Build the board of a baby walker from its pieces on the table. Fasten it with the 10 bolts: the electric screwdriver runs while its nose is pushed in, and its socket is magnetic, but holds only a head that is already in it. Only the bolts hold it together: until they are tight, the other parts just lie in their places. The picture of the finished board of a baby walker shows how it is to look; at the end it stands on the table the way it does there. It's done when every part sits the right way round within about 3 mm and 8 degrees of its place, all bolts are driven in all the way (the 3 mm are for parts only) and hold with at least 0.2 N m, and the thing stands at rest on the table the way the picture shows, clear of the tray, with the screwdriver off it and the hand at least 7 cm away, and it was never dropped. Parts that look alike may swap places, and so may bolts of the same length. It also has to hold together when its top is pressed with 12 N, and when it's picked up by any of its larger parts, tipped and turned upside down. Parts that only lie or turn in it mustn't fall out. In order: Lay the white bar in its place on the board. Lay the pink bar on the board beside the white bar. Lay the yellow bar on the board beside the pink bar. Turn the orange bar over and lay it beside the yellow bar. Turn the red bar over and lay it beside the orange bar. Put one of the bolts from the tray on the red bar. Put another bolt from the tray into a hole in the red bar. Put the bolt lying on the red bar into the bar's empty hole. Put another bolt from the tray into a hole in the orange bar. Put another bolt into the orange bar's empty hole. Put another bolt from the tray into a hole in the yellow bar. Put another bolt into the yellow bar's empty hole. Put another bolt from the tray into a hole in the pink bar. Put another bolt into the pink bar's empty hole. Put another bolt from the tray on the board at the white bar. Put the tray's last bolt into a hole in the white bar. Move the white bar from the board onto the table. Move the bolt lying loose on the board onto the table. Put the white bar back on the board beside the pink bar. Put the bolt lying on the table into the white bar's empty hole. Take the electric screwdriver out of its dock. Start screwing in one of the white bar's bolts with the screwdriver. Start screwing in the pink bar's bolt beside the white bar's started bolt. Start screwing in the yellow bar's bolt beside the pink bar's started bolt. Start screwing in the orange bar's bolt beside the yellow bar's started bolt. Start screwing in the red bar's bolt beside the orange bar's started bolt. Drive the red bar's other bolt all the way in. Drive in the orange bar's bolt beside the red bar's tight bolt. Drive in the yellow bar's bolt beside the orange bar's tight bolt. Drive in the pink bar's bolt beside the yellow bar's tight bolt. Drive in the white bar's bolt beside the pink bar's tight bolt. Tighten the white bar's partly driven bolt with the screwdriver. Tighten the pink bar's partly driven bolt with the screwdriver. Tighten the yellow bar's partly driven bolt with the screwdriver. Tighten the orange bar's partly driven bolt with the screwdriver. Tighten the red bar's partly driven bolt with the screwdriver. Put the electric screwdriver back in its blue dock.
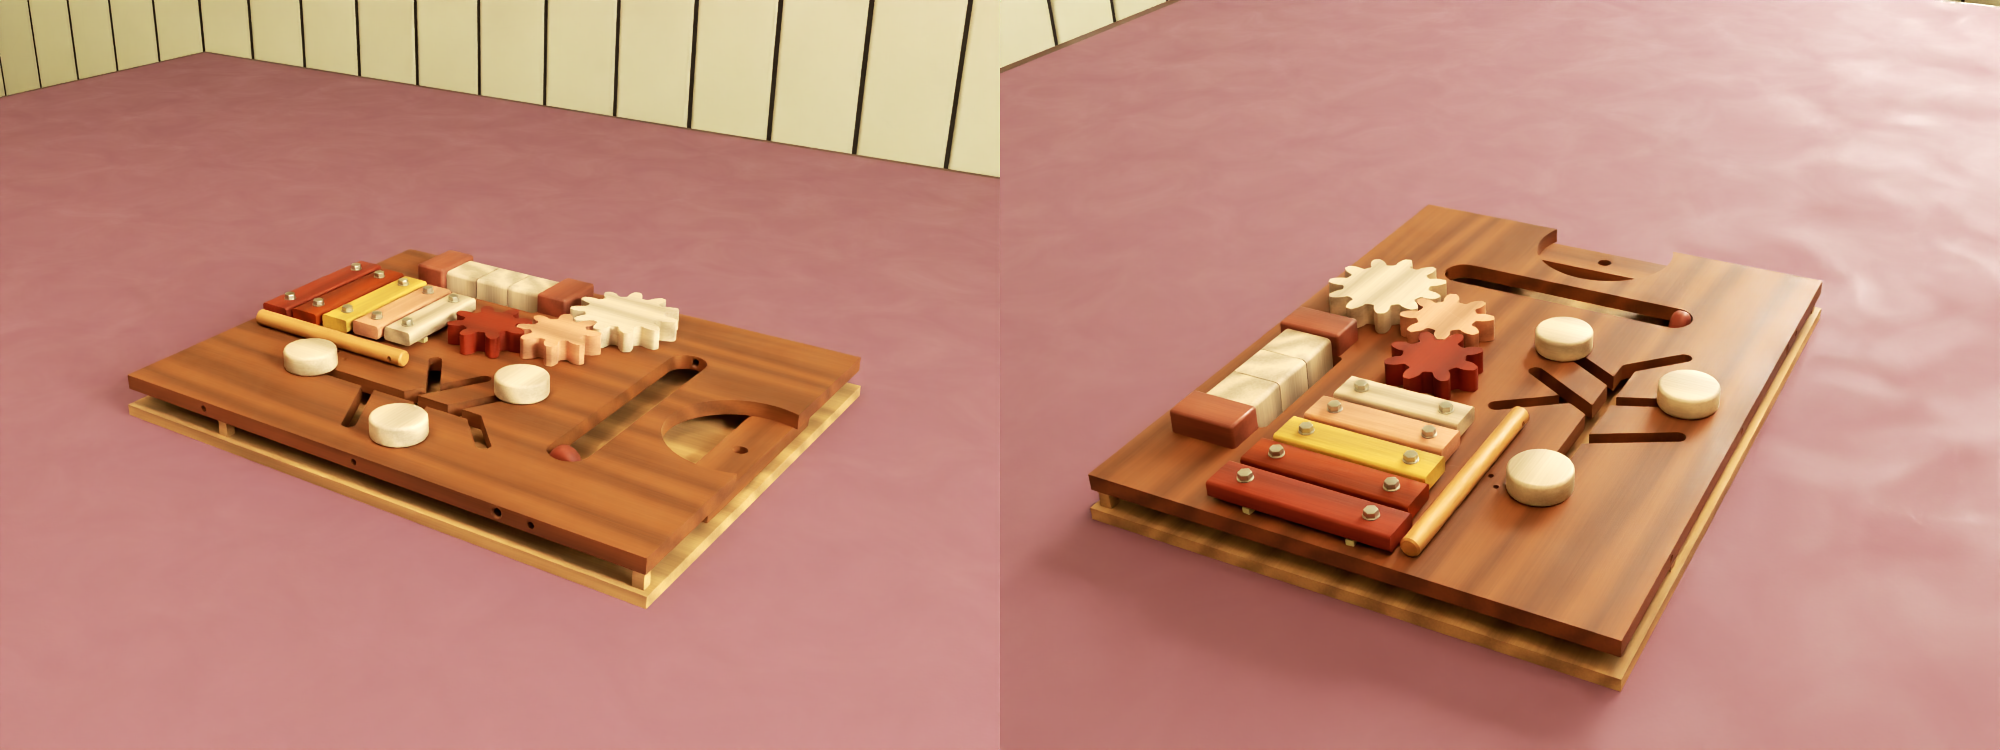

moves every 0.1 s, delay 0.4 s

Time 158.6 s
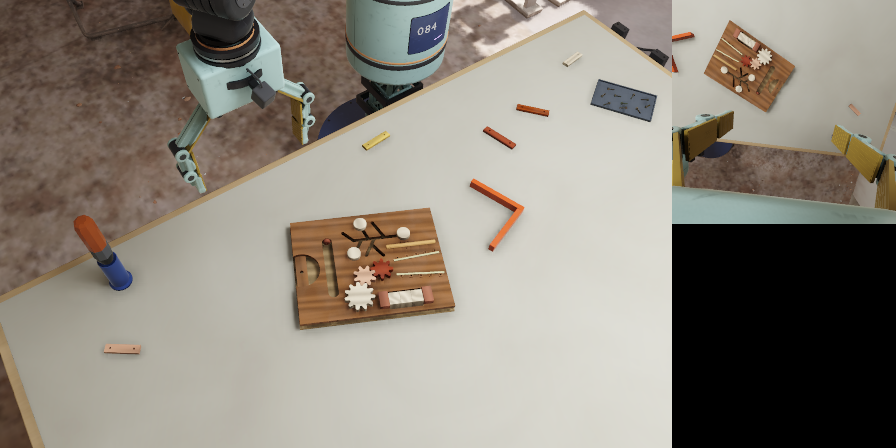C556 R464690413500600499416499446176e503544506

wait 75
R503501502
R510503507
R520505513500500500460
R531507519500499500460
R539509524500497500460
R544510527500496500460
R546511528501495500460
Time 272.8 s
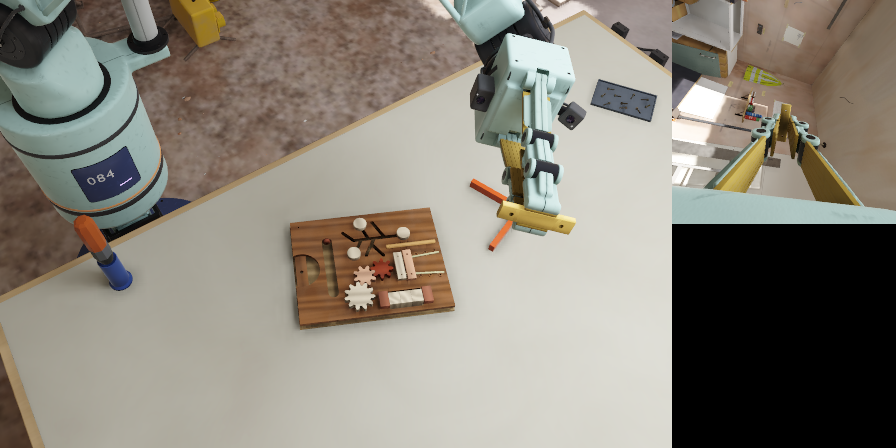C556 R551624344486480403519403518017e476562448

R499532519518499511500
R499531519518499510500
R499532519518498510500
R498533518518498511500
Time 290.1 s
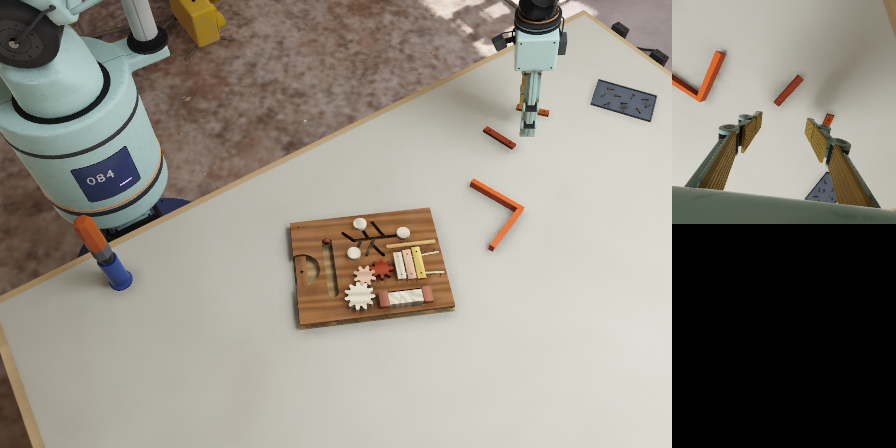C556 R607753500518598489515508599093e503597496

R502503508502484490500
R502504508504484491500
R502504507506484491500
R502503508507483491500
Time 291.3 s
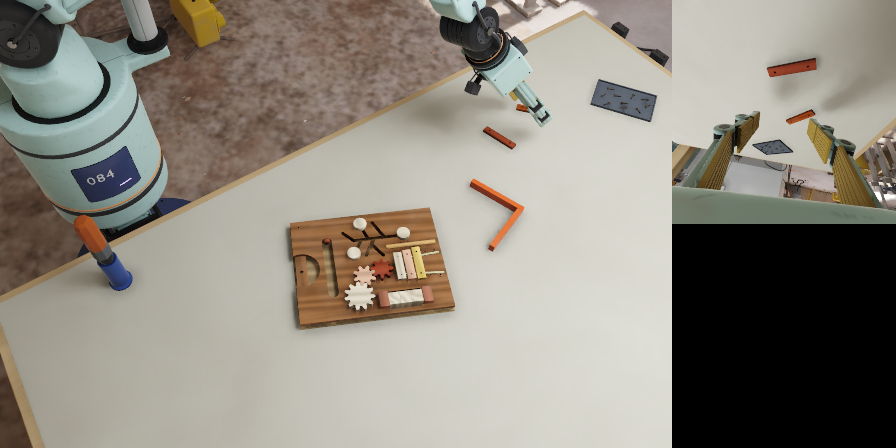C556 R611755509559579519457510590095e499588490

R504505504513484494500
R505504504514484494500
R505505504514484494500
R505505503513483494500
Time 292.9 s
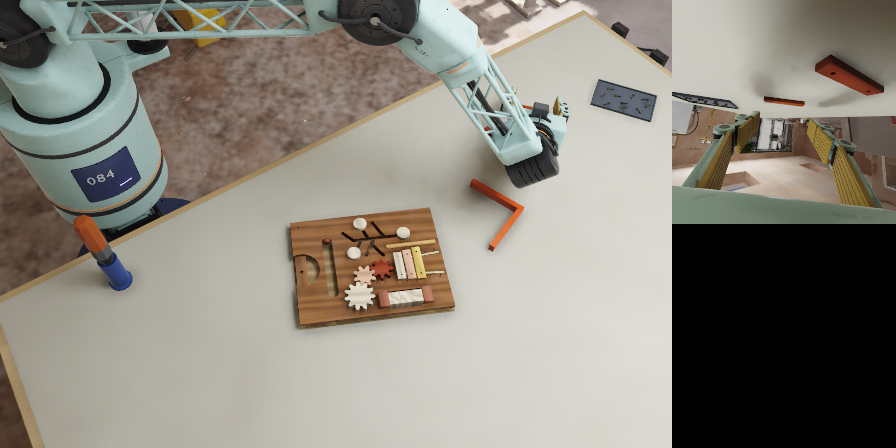C556 R618762519527537589404499529095e516641455

hold
hold
hold
hold
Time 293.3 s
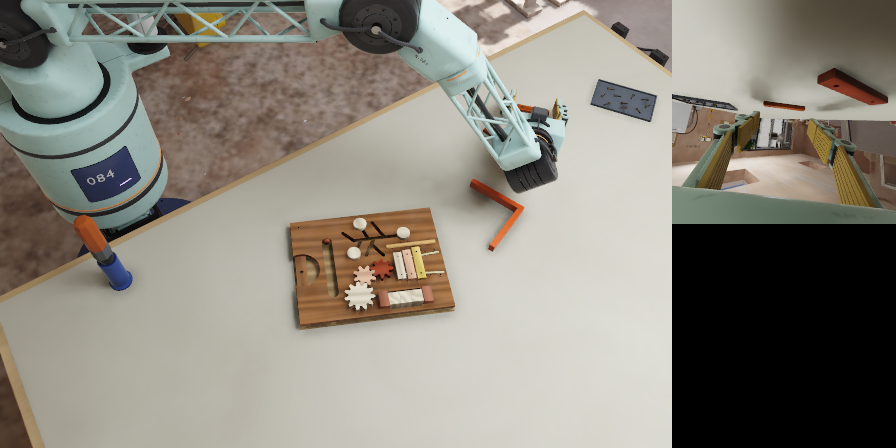C556 R618764519528536589405500530095e517645455

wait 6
R500502500
R501505500
R501507499
R501507499
R501506499
R501506499
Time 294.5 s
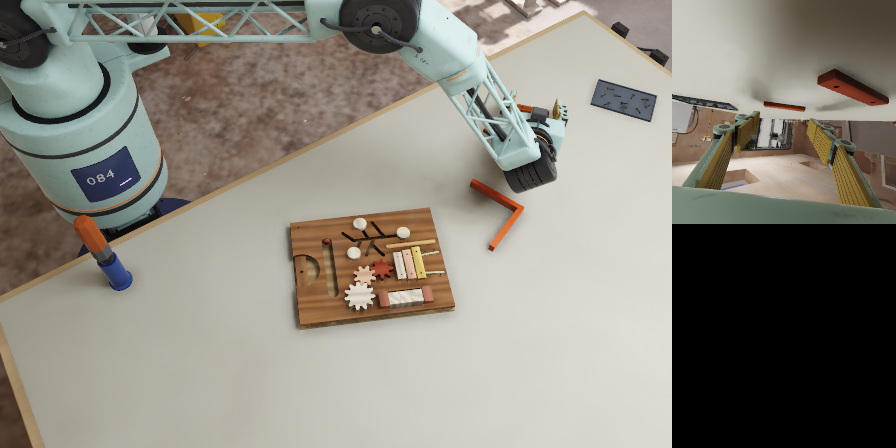C556 R619765519528536589405500530095e517645455

R501504499
R501502499
hold
hold
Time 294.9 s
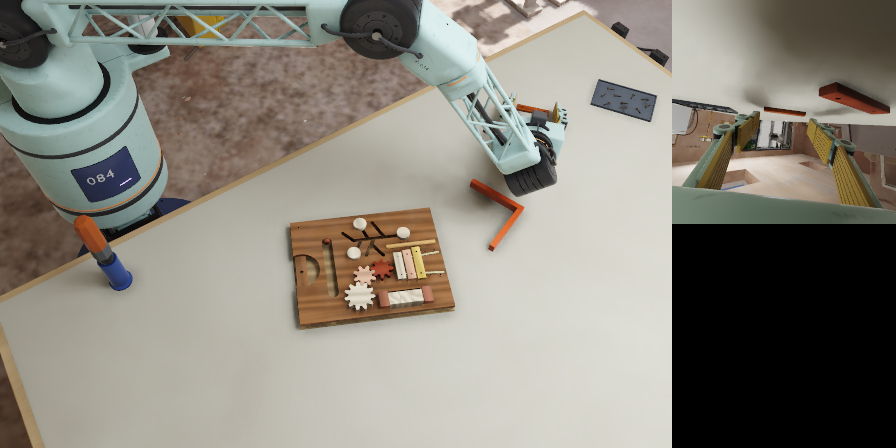C556 R619767519528536589405500530095e517648455

R500500500500500500460
R500500500500500500460
R500500500500500500460
R500500500500500500460
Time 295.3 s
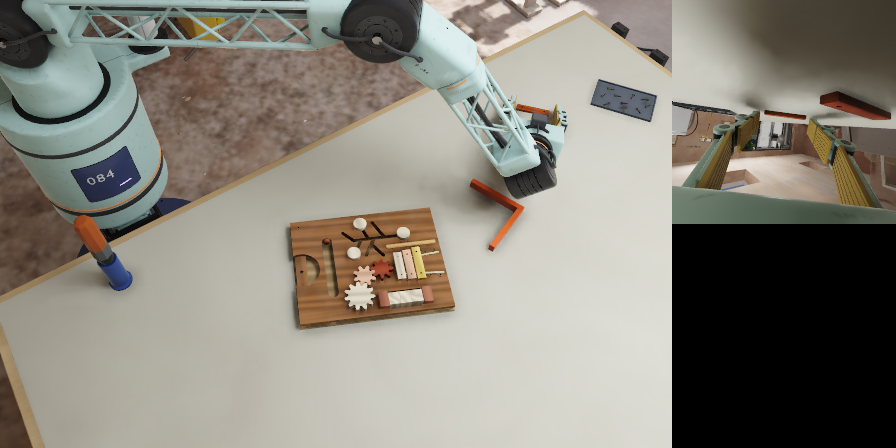C556 R619769518528536589405500530095e517650455

R500500500499500500490
R500500500500500500490
R500500500500500500490
R500501500
hold
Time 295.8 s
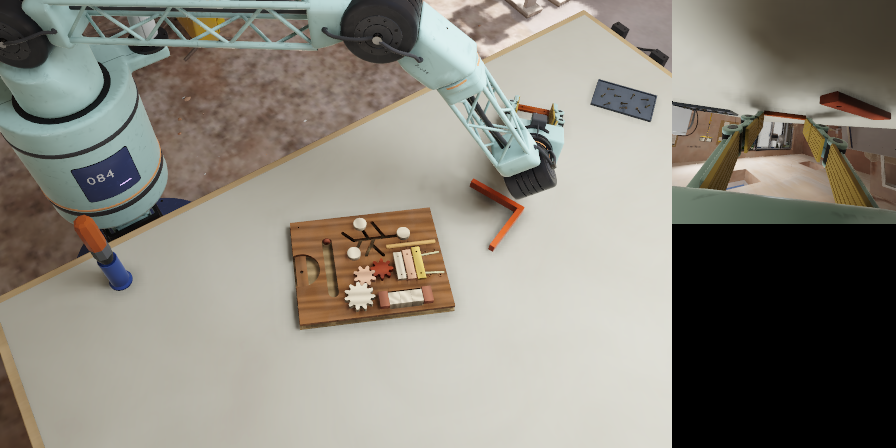C556 R619769518528536589405500530078e517650455

hold
hold
hold
hold
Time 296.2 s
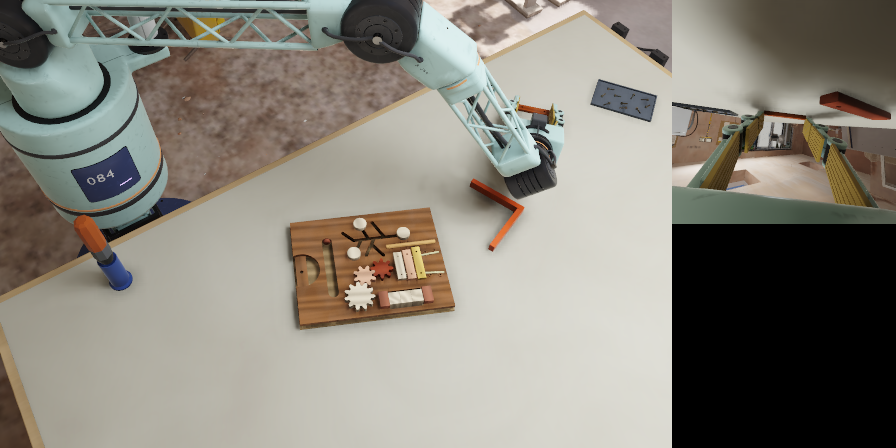C556 R619769518528536589405499530078e517650455

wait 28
R500496500
R500489500500501500500
R499485500500505502500
R498488500500510507500
R498492501500514510500
R498494501499515511500
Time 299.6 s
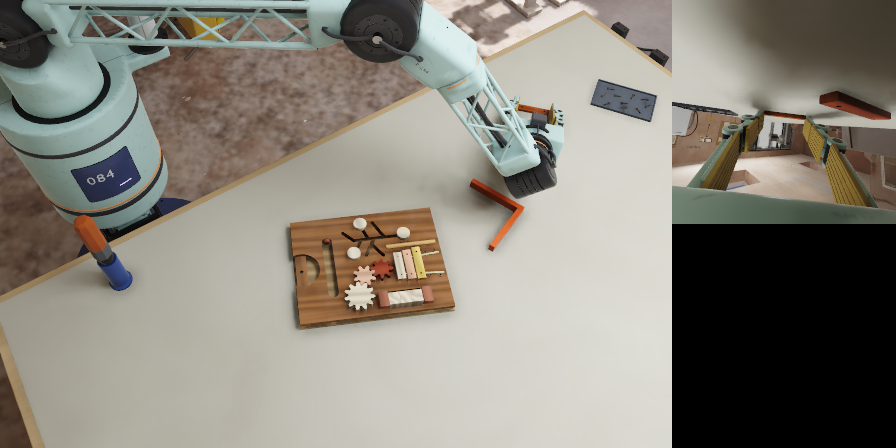C556 R619768518528536589405500530078e517649455

R498494502499516510500
R498494502498517511500
R498495501498517511500
R499494501497517511500
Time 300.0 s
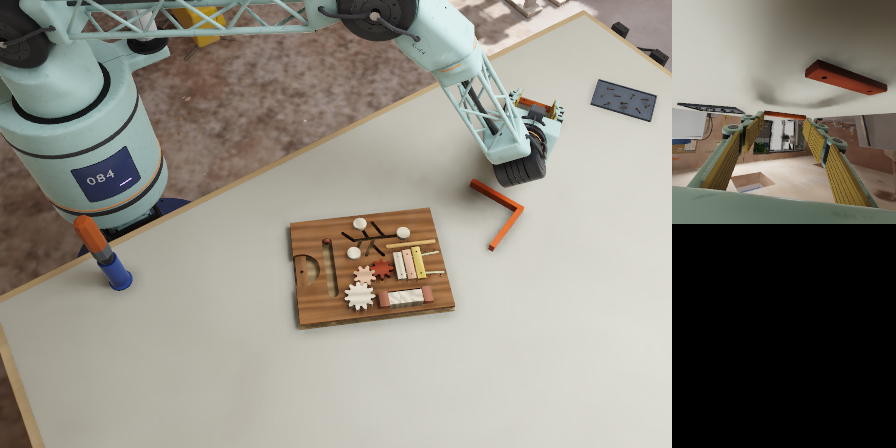C556 R619763518537537585410492542078e516638456

R499495502497517511500
R498495503497517511500
R498494502497517510500
R499494502496518510500
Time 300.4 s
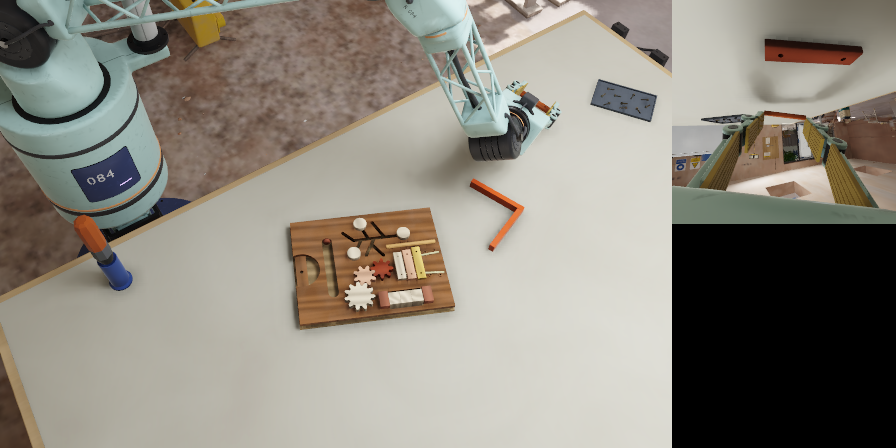C556 R618761519550544575424480562078e513624462

R499494502496518510500
R499494502497518510500
R500494502497518510500
R500494502498519510500
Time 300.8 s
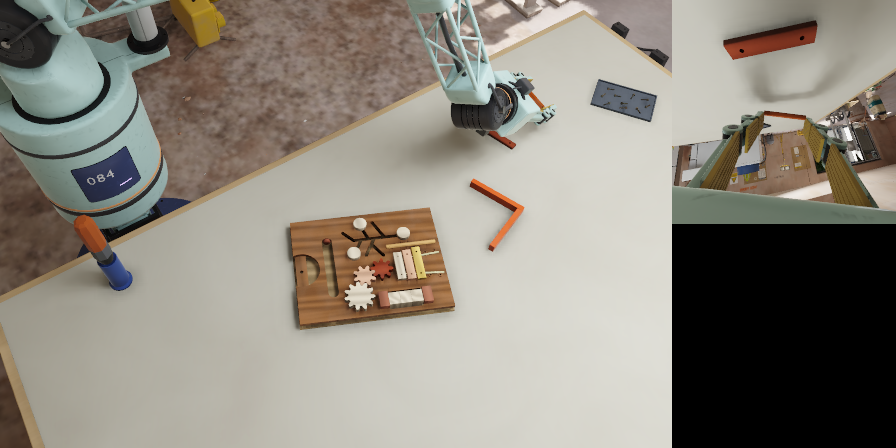C556 R617759519559553561445472578078e509611471

R500494502498519509500
R499494501499519509500
R499495501500519509500
R500495500501519510500
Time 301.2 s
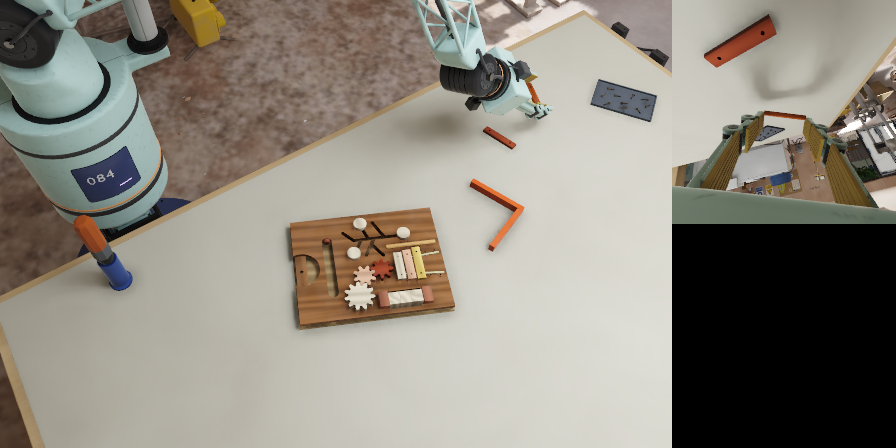C556 R617757520564563544470467590078e505600481

R500497499501518510500
R501498498502518510500
R501500499504517509500
R502502499504517509500
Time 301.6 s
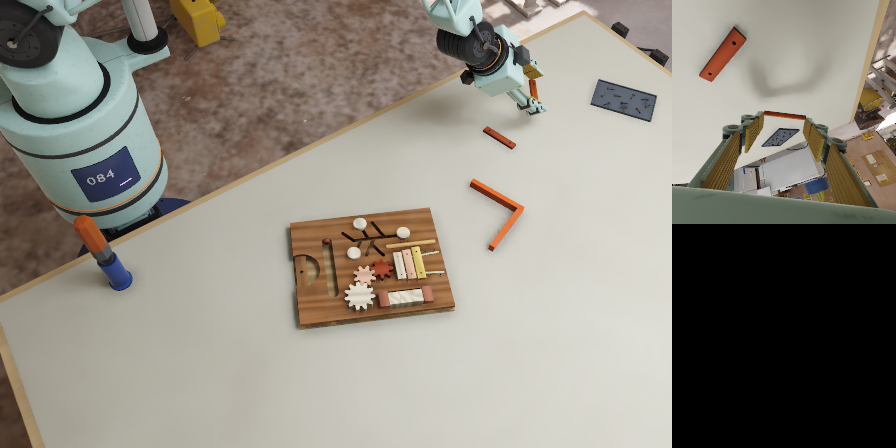C556 R616755520565571528499464593078e501593491

R502503499504517508500
R502502500504518508500
R503502501503518508500
R504502500503519507500
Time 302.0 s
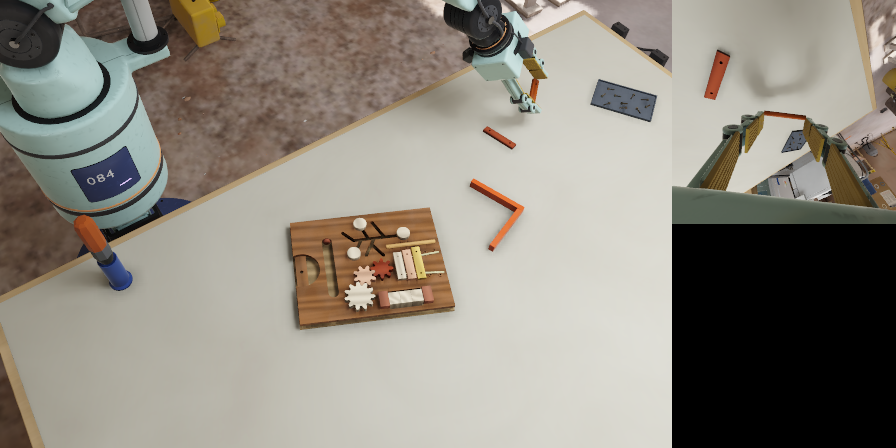C556 R616754520559579516527461588078e499590497

R504502499503519506500
R503502499503519506500
R503502500503518506500
R502504500504518507500
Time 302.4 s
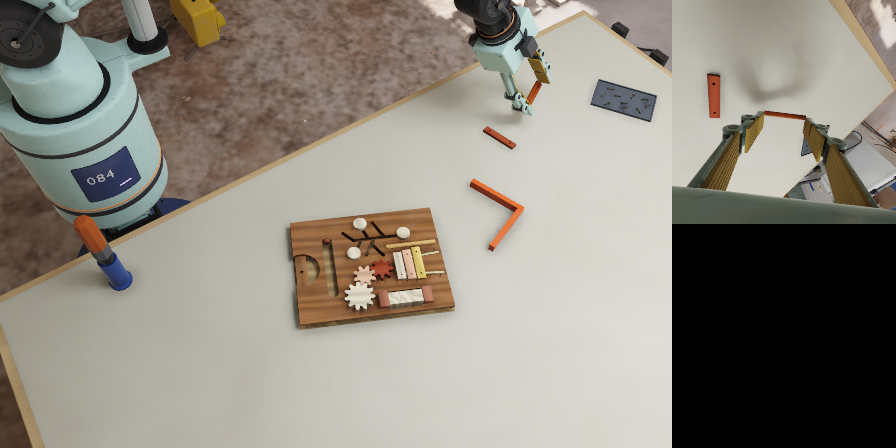C556 R615756520553585508552461576078e499591502

R501504499505518507500
R501504500506517507500
R501504500507516506500
R502504499508516506500
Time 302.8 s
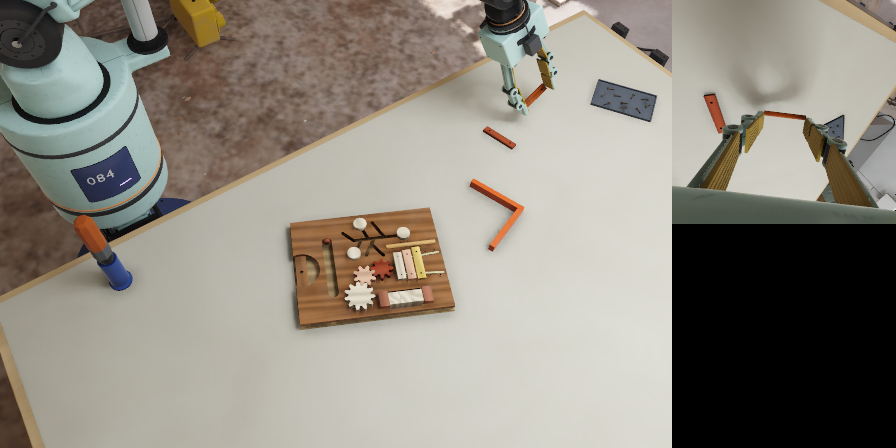C556 R616757520545589499574463556078e500594506

R502504498509516507500
R502503499510516508500
R502503499510515508500
R502504499510515508500
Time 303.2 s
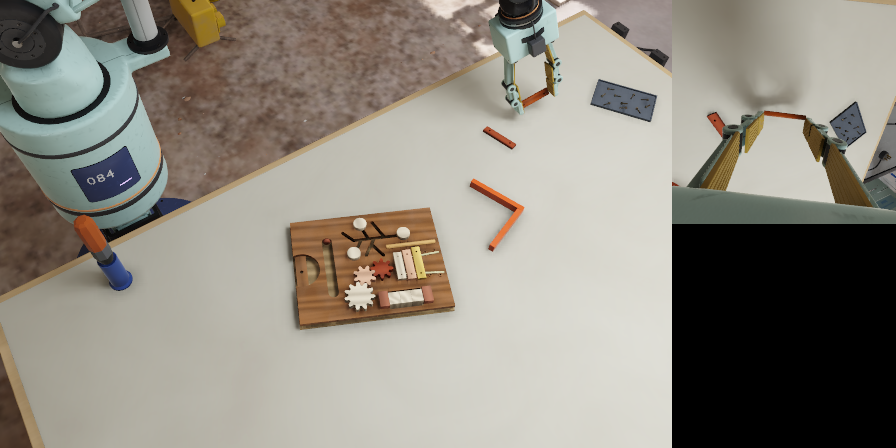C556 R617758521535593497589468533078e502599506

R502504498511515508500
R502504498512514508500
R501505498512513507500
R502506498512512507500
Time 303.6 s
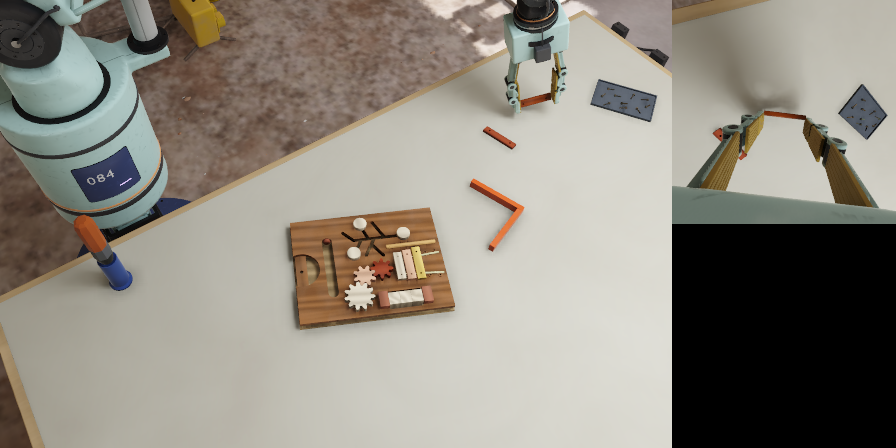C556 R618760520525597501597475507078e505605503

R502507498511511507500
R501508499510509506500
R500509499507506504500
R500511499
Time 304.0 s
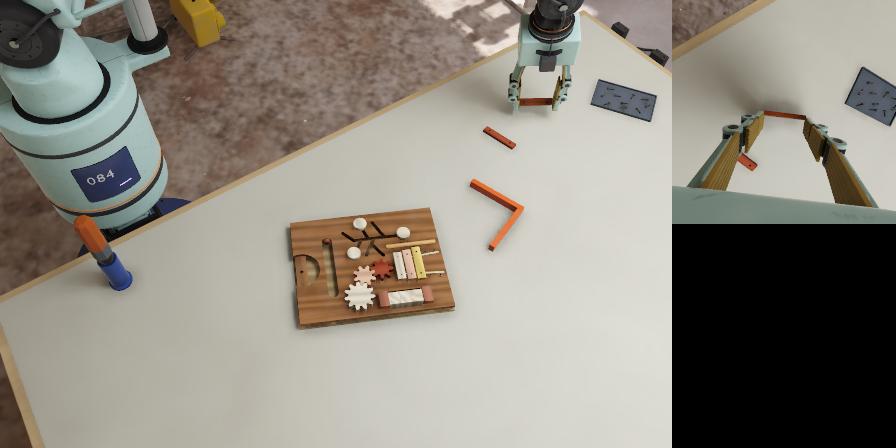C556 R618761519515598512598487484078e509612497

R499511500
hold
R500501500
hold
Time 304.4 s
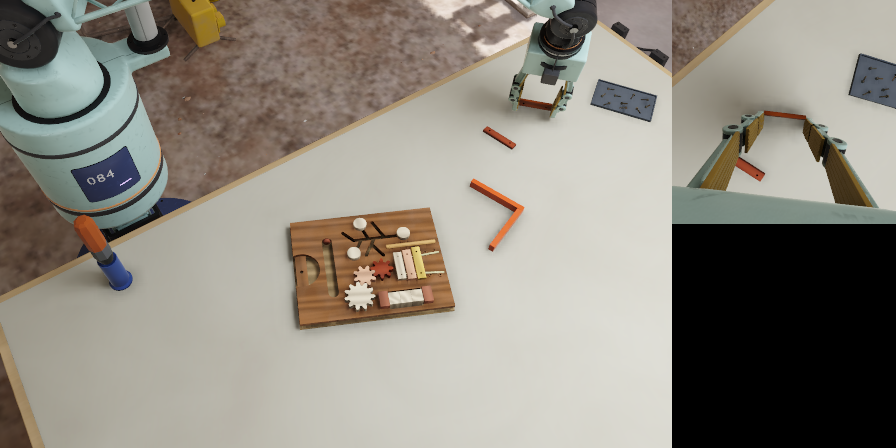C556 R619764519509597522595498470078e512619491

hold
hold
hold
hold
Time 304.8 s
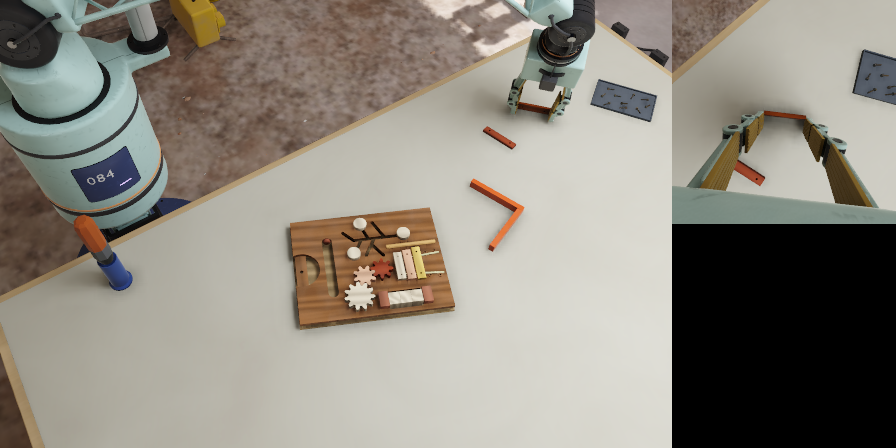C556 R619767519509597523595499470078e513621491

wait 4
R500501500
R500502500
hold
R500501500500500500515
hold
hold
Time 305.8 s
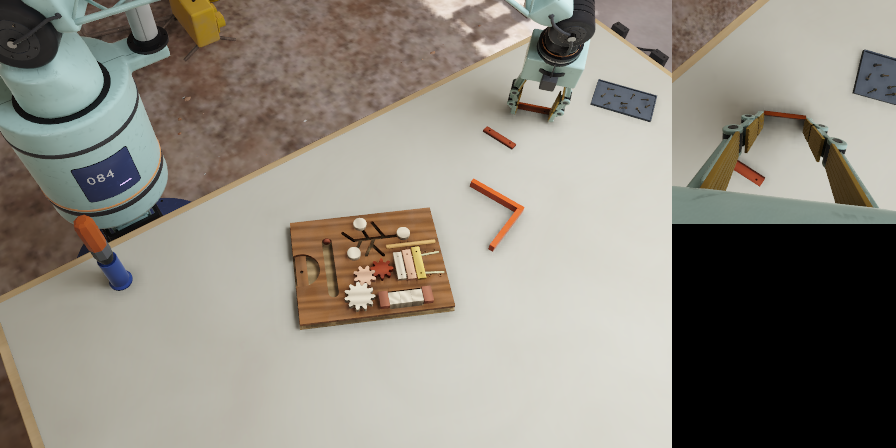C556 R619767519509597523595499470078e513621491

hold
hold
hold
hold
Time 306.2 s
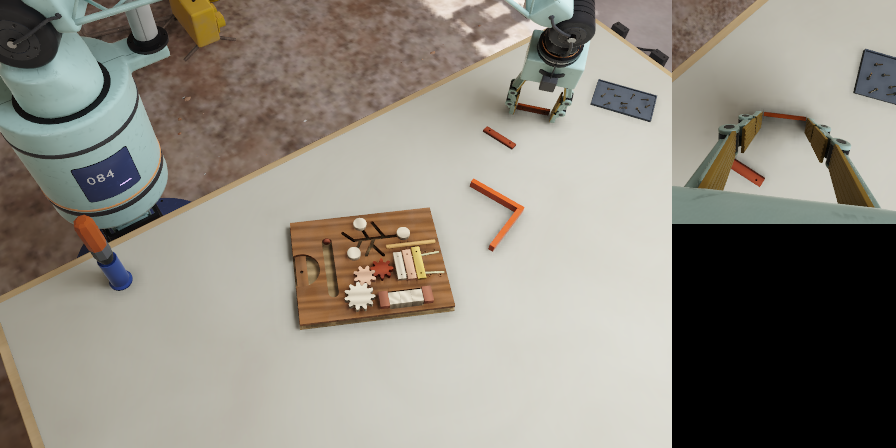C556 R619768519509597523595499470093e513622491

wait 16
R500499500
R500493501
R500486502501500500500
R502485510505500499500
R503490519510500497500
R504496524514500496500
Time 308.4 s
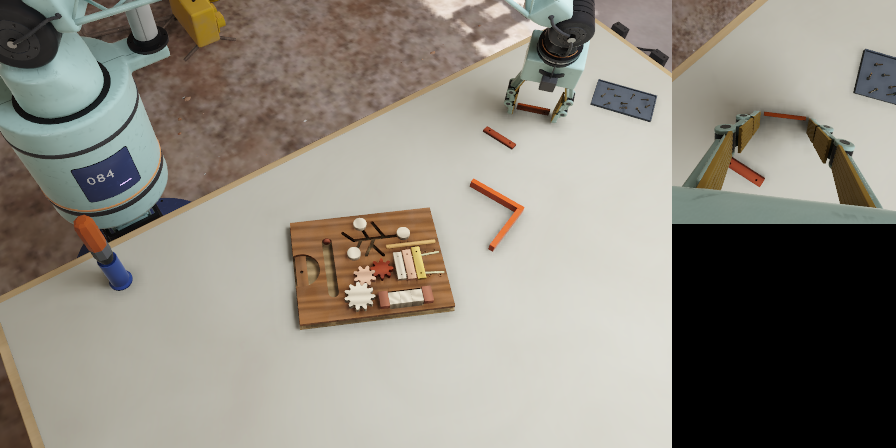C556 R619767519509597523595499470093e513622491

R504496523517500495500
R505497521519499495500
R506498521519499495500
R506498522519500495500
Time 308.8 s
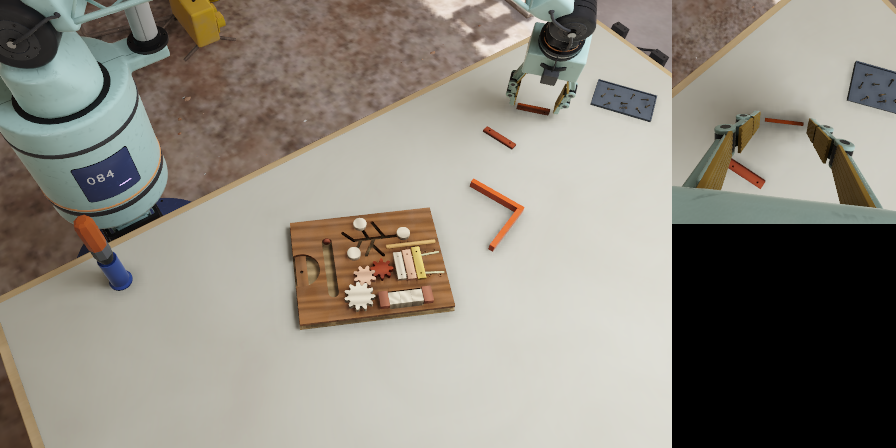C556 R619763521510596527595499470093e512618490

R504497523520500494500
R504497521519500494500
R505499519517500495500
R505500518515500496500
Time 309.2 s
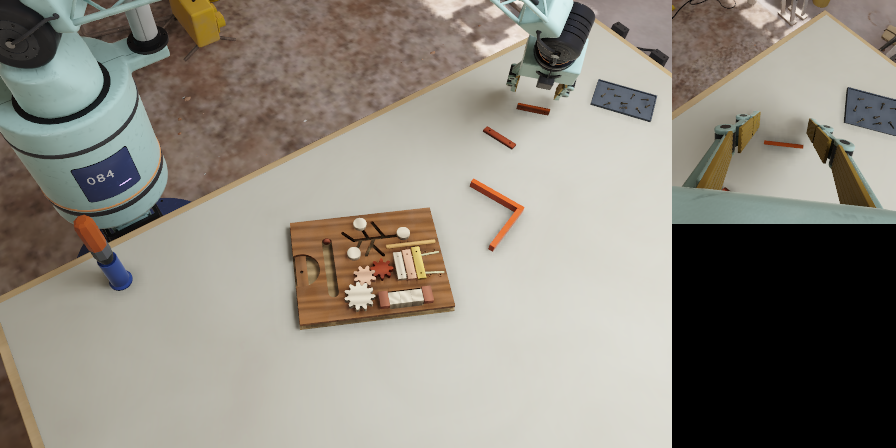C556 R621761532516586549595499470093e513620485

R505500517513500496500
R504502513509500497500
R503506510505500498500
R501504506
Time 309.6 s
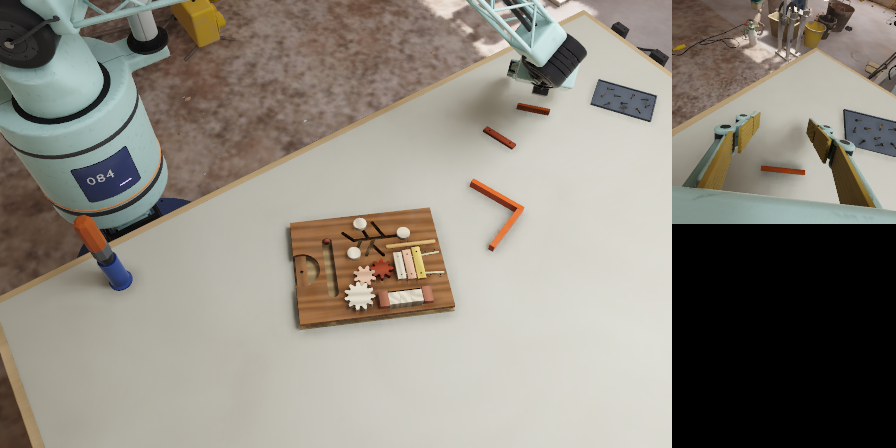C556 R623760540522572566595499470093e514625482

hold
hold
hold
hold
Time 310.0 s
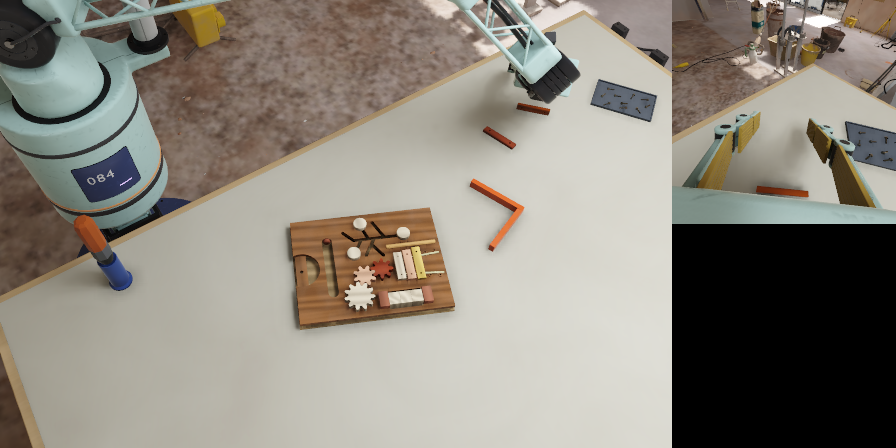C556 R625761546524563574595499470093e516631481

hold
hold
hold
hold
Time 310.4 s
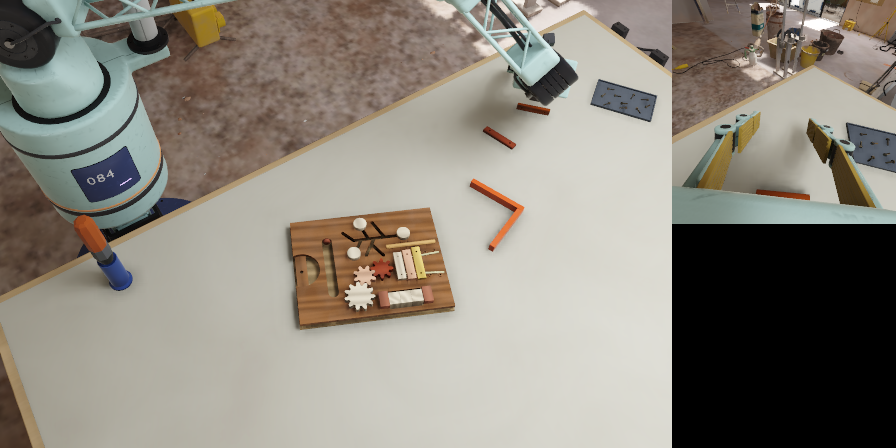C556 R625762547524562575595499470093e516632481

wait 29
R500498500
R499490498
R499484496497500501505
R498485491491500503500
R497491488485499505500
R497495487481499506500
R499496488480500506497
R499497489479500506500
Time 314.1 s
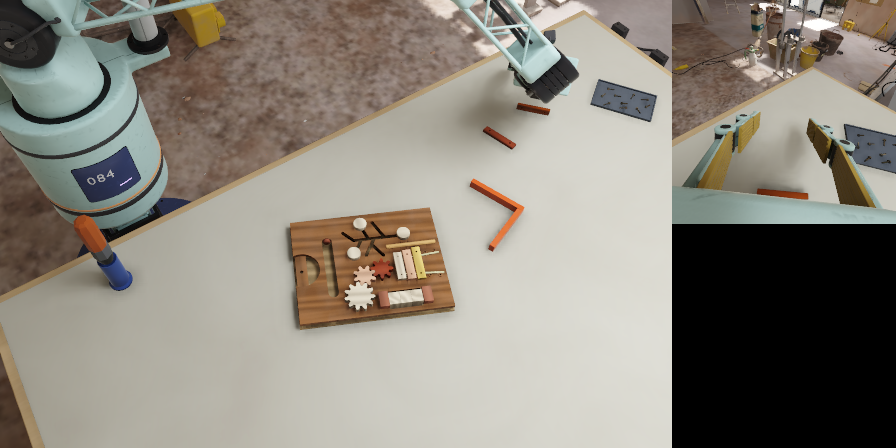C556 R625758546525562574595499469093e515628481

R499498488479500506500
R499497489478500506500
R499499489478500506500
R499500489478500506500
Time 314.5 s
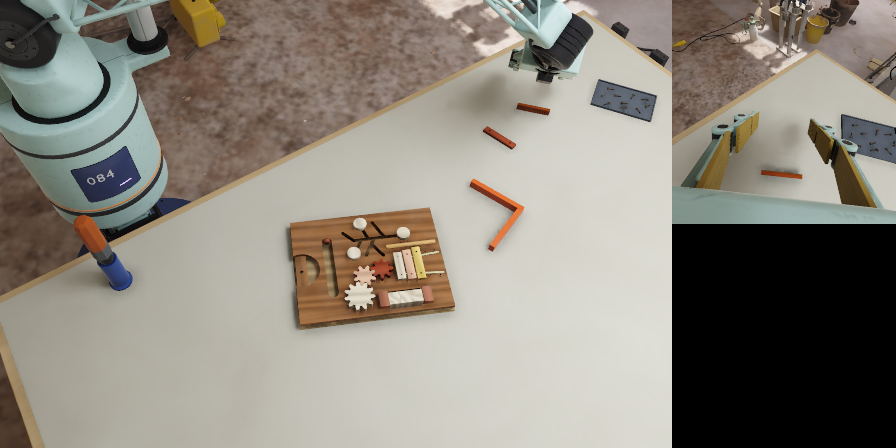C556 R624755541519578559595499470097e513620486

R500501488478500506500
R500500489478500506500
R500501490478500506500
R499503490478500505500
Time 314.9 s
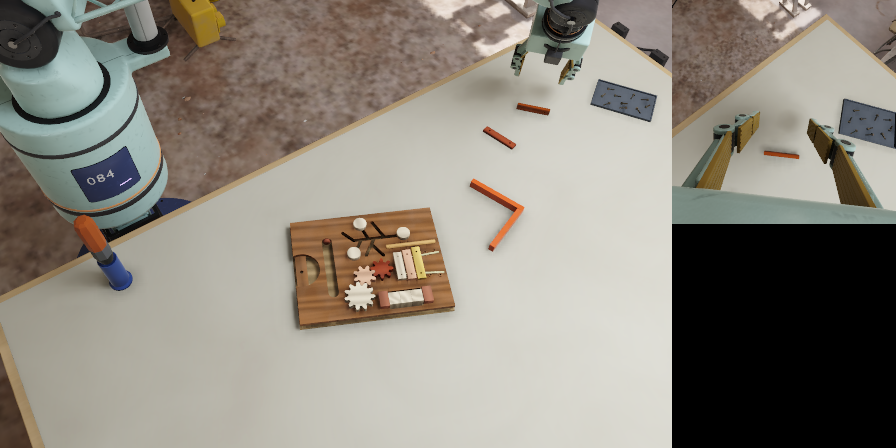C556 R623754537512592537596499471095e511618494

R498505490479500505500
R498506491480500505500
R500508491482500505500
R499512492484500504500
